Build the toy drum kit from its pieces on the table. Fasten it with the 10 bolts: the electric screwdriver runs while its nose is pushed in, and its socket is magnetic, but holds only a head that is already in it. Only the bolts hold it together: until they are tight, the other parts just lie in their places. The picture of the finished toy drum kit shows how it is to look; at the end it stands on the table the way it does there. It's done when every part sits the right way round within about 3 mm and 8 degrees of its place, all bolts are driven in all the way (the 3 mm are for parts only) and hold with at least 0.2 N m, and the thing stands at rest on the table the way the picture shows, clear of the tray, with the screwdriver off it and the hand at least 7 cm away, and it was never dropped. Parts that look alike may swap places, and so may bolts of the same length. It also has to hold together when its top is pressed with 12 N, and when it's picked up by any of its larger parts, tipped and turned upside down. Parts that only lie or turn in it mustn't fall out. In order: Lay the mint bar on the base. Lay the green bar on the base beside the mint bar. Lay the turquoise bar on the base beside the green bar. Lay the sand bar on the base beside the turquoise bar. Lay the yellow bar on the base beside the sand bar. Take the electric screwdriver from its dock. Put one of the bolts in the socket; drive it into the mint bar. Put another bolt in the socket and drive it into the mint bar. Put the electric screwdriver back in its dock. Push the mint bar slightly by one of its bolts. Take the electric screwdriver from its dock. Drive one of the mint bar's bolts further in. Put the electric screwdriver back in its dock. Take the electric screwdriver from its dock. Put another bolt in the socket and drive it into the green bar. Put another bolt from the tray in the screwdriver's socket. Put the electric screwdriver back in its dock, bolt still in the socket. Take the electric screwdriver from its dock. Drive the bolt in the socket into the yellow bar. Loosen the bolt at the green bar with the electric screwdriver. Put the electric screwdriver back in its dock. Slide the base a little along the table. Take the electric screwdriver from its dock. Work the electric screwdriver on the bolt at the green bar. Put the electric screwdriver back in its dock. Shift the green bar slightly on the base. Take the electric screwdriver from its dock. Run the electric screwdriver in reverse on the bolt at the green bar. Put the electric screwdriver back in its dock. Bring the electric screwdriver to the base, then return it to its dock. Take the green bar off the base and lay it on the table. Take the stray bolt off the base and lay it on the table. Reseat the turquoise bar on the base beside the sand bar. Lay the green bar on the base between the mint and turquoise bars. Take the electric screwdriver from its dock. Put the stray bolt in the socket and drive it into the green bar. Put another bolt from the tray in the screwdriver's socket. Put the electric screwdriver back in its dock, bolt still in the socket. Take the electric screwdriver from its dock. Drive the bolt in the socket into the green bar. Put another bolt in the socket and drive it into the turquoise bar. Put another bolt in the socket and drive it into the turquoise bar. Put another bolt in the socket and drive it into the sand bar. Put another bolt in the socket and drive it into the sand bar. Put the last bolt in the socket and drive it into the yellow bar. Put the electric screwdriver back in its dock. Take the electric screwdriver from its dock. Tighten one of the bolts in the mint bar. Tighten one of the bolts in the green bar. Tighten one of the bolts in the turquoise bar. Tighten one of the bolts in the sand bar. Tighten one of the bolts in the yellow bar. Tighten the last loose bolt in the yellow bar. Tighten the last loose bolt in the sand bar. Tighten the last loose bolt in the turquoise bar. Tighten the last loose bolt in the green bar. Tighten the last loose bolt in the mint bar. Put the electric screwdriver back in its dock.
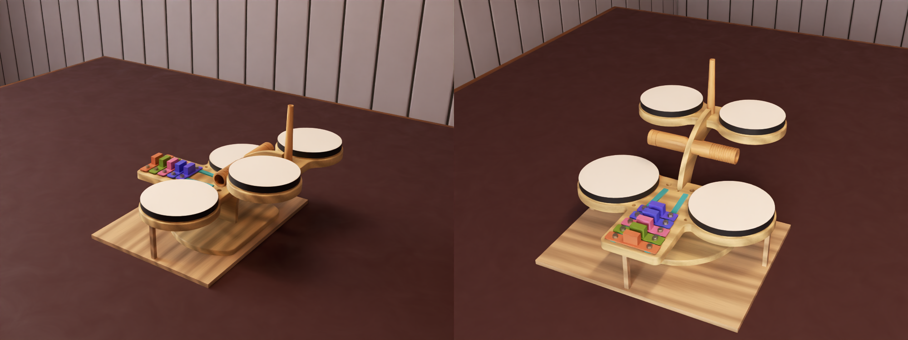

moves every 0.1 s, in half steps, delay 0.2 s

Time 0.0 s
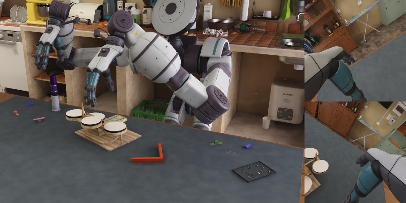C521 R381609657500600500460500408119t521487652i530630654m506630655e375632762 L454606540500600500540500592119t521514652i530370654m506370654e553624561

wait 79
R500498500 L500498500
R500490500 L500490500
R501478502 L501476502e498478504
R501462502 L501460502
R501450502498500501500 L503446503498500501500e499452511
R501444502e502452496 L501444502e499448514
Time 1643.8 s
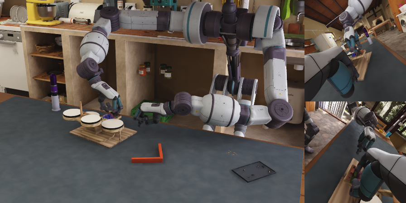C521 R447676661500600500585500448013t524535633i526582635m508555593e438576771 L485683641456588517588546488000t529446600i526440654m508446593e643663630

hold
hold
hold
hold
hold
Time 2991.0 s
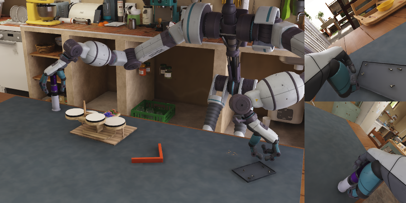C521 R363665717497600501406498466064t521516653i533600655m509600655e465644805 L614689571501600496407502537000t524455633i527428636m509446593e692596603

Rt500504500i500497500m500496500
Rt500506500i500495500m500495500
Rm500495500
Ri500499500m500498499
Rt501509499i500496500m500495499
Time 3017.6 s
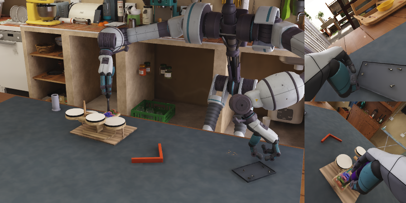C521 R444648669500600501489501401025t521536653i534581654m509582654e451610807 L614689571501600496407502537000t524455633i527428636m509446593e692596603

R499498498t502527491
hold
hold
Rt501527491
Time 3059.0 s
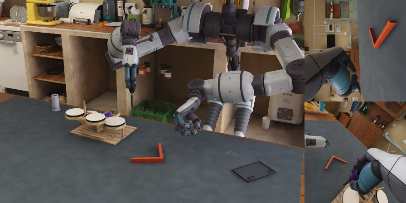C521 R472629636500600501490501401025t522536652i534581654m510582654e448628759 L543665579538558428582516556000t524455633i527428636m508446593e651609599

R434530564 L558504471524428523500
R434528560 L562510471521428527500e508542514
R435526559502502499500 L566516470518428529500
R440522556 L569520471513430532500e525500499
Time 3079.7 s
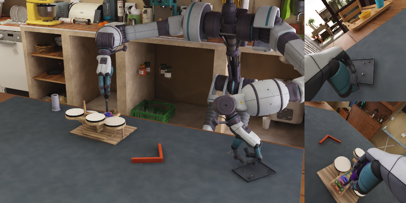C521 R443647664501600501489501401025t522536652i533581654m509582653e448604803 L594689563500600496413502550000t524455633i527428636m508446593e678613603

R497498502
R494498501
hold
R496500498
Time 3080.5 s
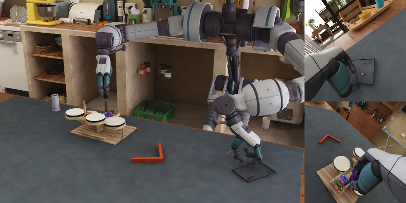C521 R442647665501600501489502401025t522536652i533581654m509582653e448604803 L594689563500600496413502550000t524455633i527428636m508446593e678613603

R504498502
R503496505
R501496506
Rt501529490
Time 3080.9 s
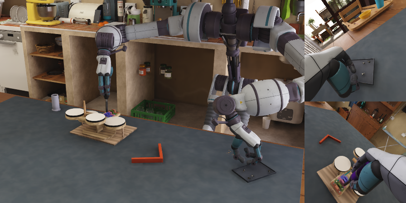C521 R443647665501600501489501401025t522536652i533581654m509582653e448603803 L594689563500600496413502550000t524455633i527428636m508446593e678613603

R500500504
R498500504
R497498502
R497498499
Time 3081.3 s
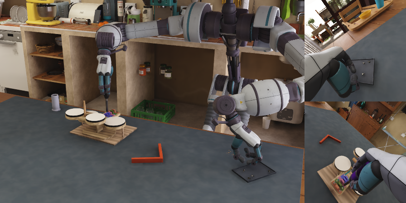C521 R442647666501600501489501401025t522536652i533581654m509582653e448602804 L594689563500600496413502550000t524455633i527428636m508446593e678613603

R499500498
R499500498
R501498497
hold
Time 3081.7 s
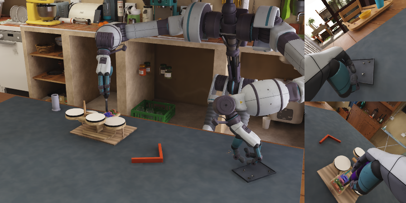C521 R442647666501600501489502401025t522536652i533581654m509582653e448602804 L594689563500600496413502550000t524455633i527428636m508446593e678613603

hold
R503498501
hold
hold
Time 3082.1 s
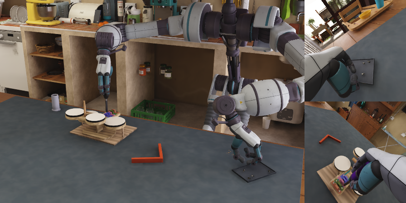C521 R442647665501600501489502401025t522536652i533581654m509582653e448603804 L594689563500600496413502550000t524455633i527428636m508446593e678613603

hold
hold
hold
hold
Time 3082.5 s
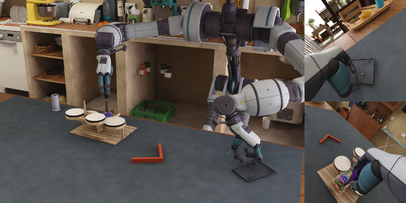C521 R442647665501600501489501401025t522536652i533581654m509582653e448603804 L594689563500600496413502550000t524455633i527428636m508446593e678613603

hold
hold
hold
hold
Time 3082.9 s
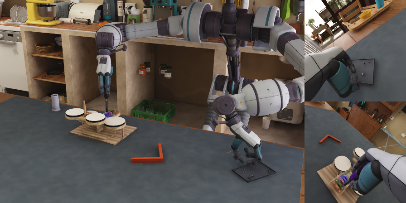C521 R442647665501600501489501401025t522536652i533581654m509582653e448603804 L594689563500600496413502550000t524455633i527428636m508446593e678613603

hold
hold
hold
Rm500484494
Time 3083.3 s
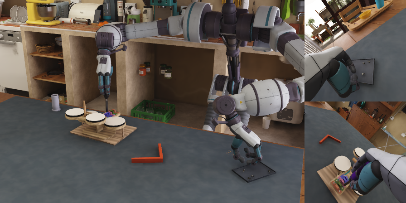C521 R442647665501600501489501401025t522536652i533581654m509582653e448603804 L594689563500600496413502550000t524455633i527428636m508446593e678613603

R500496500
R501496497499500503500
hold
R502496496t501528490
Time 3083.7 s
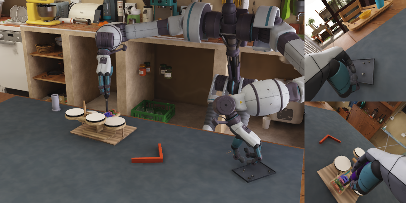C521 R442647665500600501489501401025t522536652i533581654m510582654e448603804 L594689563500600496413502550000t524455633i527428636m508446593e678613603

hold
Rm499485494
hold
hold
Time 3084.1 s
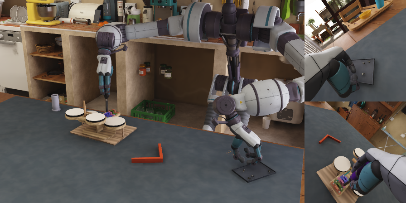C521 R443647665500600501489501401025t521536652i533581654m510582654e448604803 L594689563500600496413502550000t524455633i527428636m508446593e678613603

Ri498490497
hold
hold
hold
Rm499484493
hold
Rt502528490
hold
Rt502529490
R500498500i498489497
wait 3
R500498500t502528490
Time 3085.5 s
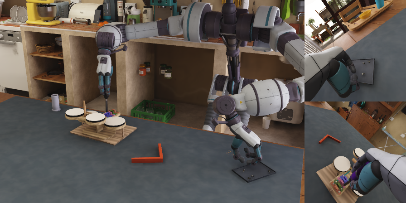C521 R442647665500600501489501401025t522536652i533581654m509582654e448604803 L594689563500600496413502550000t524455633i527428636m508446593e678613603

hold
R503498501
hold
R504498502
R502498503
R500500504
R498500504
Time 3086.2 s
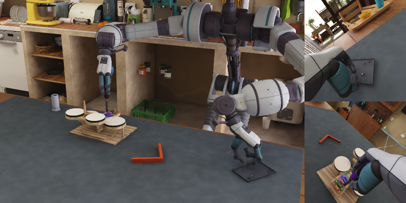C521 R443647665500600501489501401025t522536652i533581654m509582654e448603804 L594689563500600496413502550000t524455633i527428636m508446593e678613603

R496498500
R493498497
R495498496
R499498494
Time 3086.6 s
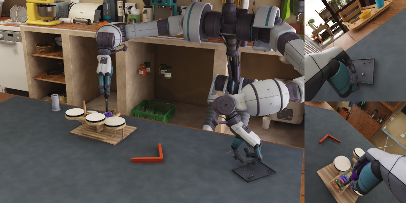C521 R442647665500600501489501401025t522536652i533581654m509582654e448603804 L594689563500600496413502550000t524455633i527428636m508446593e678613603

R504498495
R505498497t502529490
R506498499i499489497
R507498500
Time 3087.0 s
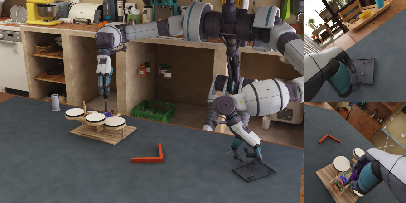C521 R442647664499600501489501401025t522536652i533581654m509582654e448605803 L594689563500600496413502550000t524455633i527428636m508446593e678613603

R505498504
R503498508t502528490
R500498507i498490497
R499498506
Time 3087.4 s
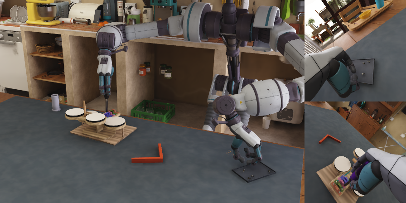C521 R443647665499600501489501401025t522536652i534580654m509582654e448603803 L594689563500600496413502550000t524455633i527428636m508446593e678613603

R495498503
hold
R496500500
R497498499
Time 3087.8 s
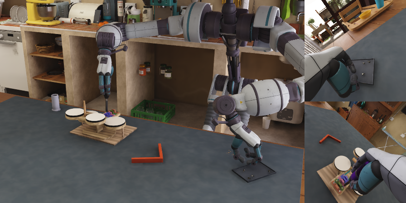C521 R442647666500600501489501401025t522536652i534581654m509582654e448602804 L594689563500600496413502550000t524455633i527428636m508446593e678613603

R499498498
R501498497
R502498496
R503498498
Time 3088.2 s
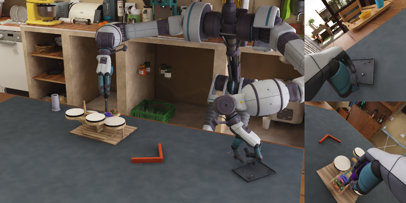C521 R442647665500600501489501401025t522536652i534581654m509582654e448602804 L594689563500600496413502550000t524455633i527428636m508446593e678613603

R504500502
hold
R502498503
hold
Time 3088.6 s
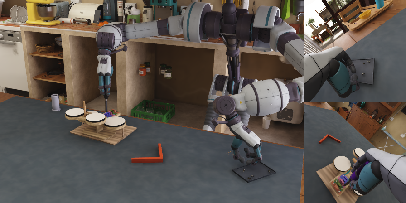C521 R443647665500600501489501401025t522536652i534580654m509582653e448602804 L594689563500600496413502550000t524455633i527428636m508446593e678613603

R498498501
hold
hold
hold
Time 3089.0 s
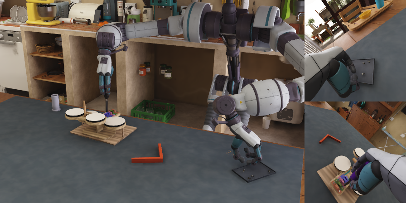C521 R443647665500600501489501401025t522536652i534580654m509582653e448602804 L594689563500600496413502550000t524455633i527428636m508446593e678613603

hold
hold
Re497494499
Le498496497
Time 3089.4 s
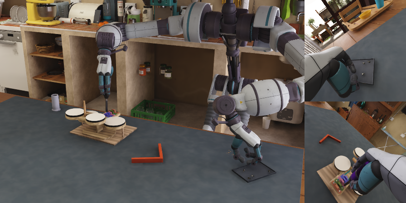C521 R443647665500600501489501401025t522536652i534580654m509582653e448602804 L594689563500600496413502550000t524455633i527428636m508446593e678613603

R500498500
hold
hold
hold
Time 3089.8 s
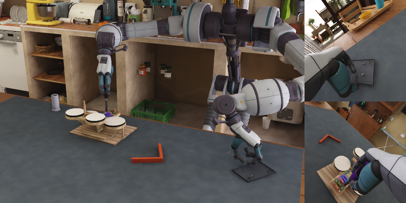C521 R442647665500600501489501401025t522536652i534580654m509582653e447601804 L594689563500600496413502550000t524455633i527428636m508446593e678612602

hold
hold
hold
hold
hold
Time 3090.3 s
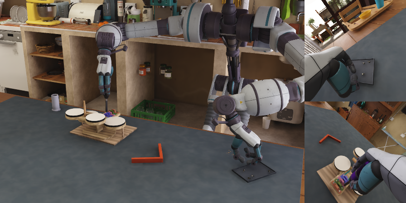C521 R442647665500600501489501401025t522536652i534580654m509582653e448601804 L594689563500600496413502550000t524455633i527428636m508446593e678612602

R502494499
R502490499
R501484497
R500482500
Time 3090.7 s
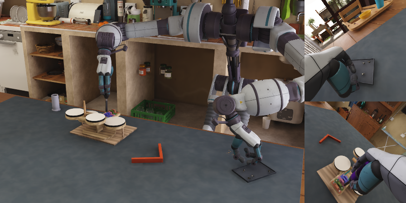C521 R443646665500600501489501401025t522536652i534580654m509582653e447601804 L594689563500600496413502550000t524455633i527428636m508446593e678612602

R500482500
R500484500
R501488502
R499492503
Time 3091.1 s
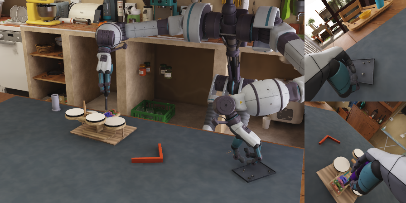C521 R442643665500600501489501401025t522536652i534580654m509582653e447600804 L594689563500600496413502550000t524455633i527428636m508446593e678612602

hold
R500496500
Rm499485494
hold
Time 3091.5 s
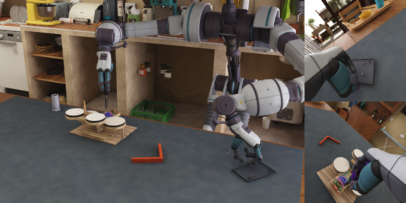C521 R442642665500600501489501401025t522536652i534580654m509582653e447599804 L594689563500600496413502550000t524455633i527428636m508446593e678612602

hold
Ri498489497
hold
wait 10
R500500500
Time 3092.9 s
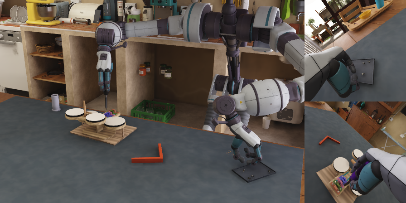C521 R442642665500600501489501401025t522536652i534580654m509582653e447600804 L594689563500600496413502550000t524455633i527428636m508446593e678612602

R500506500
R498512501
R498516501
R498512501
hold
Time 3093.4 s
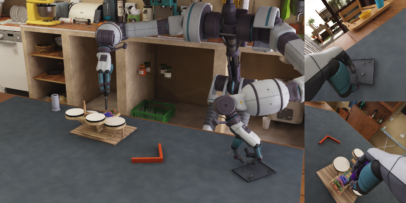C521 R442645665500600501489501401025t522536652i534580654m509582653e447600804 L594689563500600496413502550000t524455633i527428636m508446593e678612602

hold
hold
hold
hold
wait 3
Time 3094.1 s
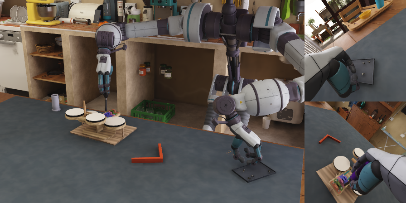C521 R442646665500600501489501401025t522536652i534580654m509582653e447601804 L594689563500600496413502550000t524455633i527428636m508446593e678612602

R500498500
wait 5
R500500500
hold
R500498500
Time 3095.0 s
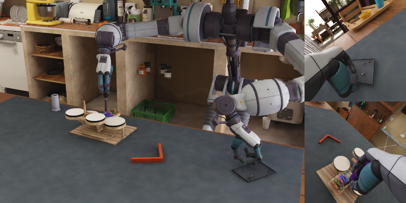C521 R442646665500600501489501401025t522536652i534580654m509582653e447601804 L594689563500600496413502550000t524455633i527428636m508446593e678612602

hold
hold
hold
hold
hold
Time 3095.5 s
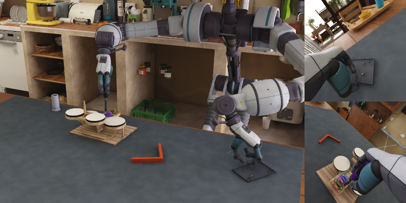C521 R442646665500600501489501401025t522536652i534580654m509582653e447601804 L594689563500600496413502550000t524455633i527428636m508446593e678612602

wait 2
R503498501
hold
R500498500
R500498500
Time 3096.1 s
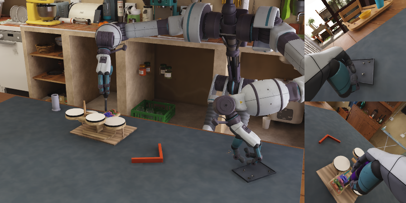C521 R442646665500600501489501401025t522536652i534581654m509582653e447601804 L594689563500600496413502550000t524455633i527428636m508446593e678612602

hold
hold
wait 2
R500498500
hold
